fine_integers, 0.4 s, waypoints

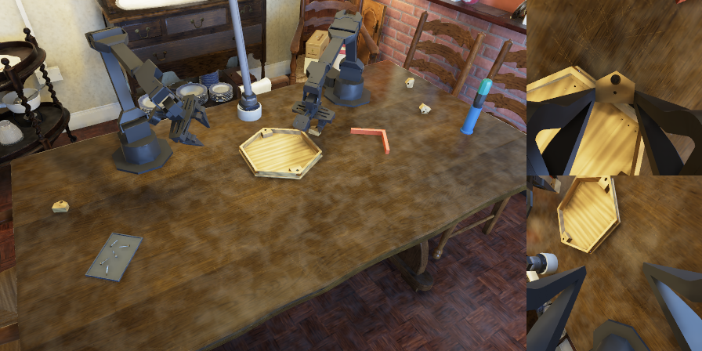R 309 -309 952, -2 53 -85, 70 -60 -39, 66. L 304 116 830, -13 22 -97, 86 50 0, 39. Camera 1238 -594 1619, -66 35 -66, 47 88 0
30876,-30861,95228,-24057,-9937,-2568,6600,30406,11631,83019,-14510,-25295,-1867,3937

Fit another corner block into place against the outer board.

30891,-30870,95207,-24062,-9936,-2571,6600,25535,7505,81883,-15421,-24794,-1976,2937
